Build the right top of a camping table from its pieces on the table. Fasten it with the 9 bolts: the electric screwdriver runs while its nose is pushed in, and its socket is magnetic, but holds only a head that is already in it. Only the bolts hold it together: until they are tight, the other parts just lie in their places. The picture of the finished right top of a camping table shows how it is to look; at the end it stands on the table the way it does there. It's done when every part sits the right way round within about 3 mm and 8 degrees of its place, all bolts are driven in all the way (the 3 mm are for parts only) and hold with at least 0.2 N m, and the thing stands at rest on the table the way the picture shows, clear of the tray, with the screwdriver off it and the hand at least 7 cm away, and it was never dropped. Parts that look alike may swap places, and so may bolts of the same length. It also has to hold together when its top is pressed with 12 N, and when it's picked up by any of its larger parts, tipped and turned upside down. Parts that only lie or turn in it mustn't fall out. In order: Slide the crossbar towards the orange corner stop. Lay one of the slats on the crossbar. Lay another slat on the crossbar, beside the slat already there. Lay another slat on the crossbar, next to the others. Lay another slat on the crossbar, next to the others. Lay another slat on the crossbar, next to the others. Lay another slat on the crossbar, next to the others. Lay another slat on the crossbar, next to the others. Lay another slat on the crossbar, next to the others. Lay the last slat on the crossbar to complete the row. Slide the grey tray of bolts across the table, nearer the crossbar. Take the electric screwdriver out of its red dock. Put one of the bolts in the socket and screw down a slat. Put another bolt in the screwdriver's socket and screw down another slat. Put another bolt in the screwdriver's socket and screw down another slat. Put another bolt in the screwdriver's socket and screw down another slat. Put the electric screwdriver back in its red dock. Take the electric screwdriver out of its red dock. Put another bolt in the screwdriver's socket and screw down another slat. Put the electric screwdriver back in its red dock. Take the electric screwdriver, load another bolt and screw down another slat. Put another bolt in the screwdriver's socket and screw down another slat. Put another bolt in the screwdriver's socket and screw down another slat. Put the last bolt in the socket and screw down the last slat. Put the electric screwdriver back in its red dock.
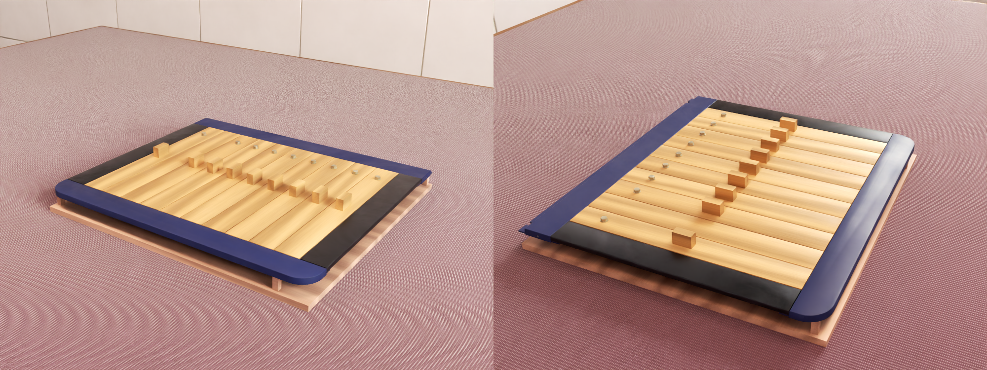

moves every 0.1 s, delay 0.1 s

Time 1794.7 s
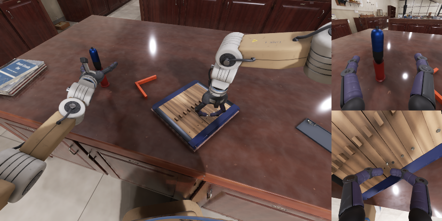C550 R545630349501600502600499498014t500484630i500515630e580539314 L422602400493517598600496508126t500575646i500426647e413590277 E492550

hold
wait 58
R500499499
R500499500
R500500502
R501500504
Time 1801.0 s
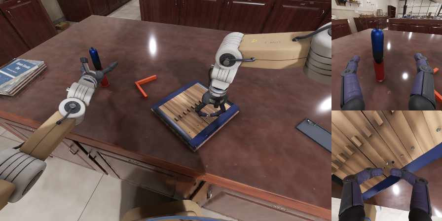C550 R545631350501600502600499498014t500484630i500515630e579539314 L422602400493517598600496508126t500575646i500426647e413590277 E492550

R501501505
R500502505
R500503503
R500503500
R500502499
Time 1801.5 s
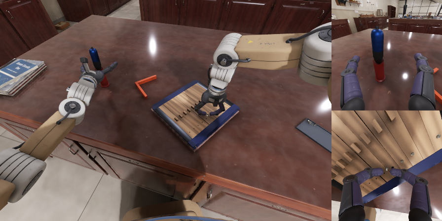C550 R546632352501600501600499498014t500484630i500515630e577540314 L422602400493517598600496508126t500575646i500426647e413590277 E492550

hold
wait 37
Rt500501500i500499500
Rt500503499i500496498
Rt500505498i500493497
Rt500505498i500492496
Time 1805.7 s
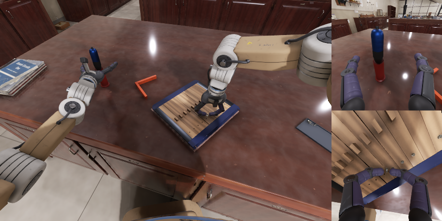C550 R546633352501600502600499498010t500486629i500512630e577540314 L422602400493517598600496508126t500575646i500426647e413590277 E492550

Rt500502500i500496499
Rt500503499i500496499
hold
hold
Rt500504500i500496499
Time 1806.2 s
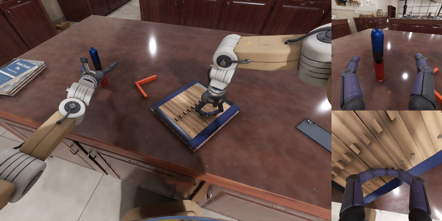C550 R546633352501600502600499498000t500490628i500507628e577540314 L422602400493517598600496508126t500575646i500426647e413590277 E492550

hold
Ri500495498
Rt500504498
Ri500494497
hold
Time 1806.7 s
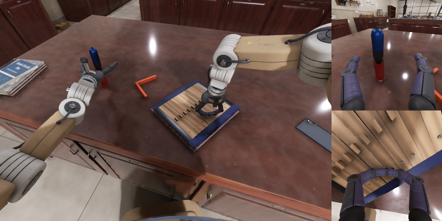C550 R546633352501600502600499498000t500492629i500507628e577540314 L422602400493517598600496508126t500575646i500426647e413590277 E492550

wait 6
R500498498
R501497498
R501495499
R500492499
R500489498
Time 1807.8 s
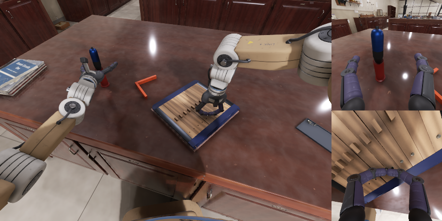C550 R546632352501600502600499498000t500492629i500507629e577540314 L422602400493517598600496508126t500575646i500426647e413590277 E492550

R500486498
R500485498
R500485499
R500485499499500500500
R500487498
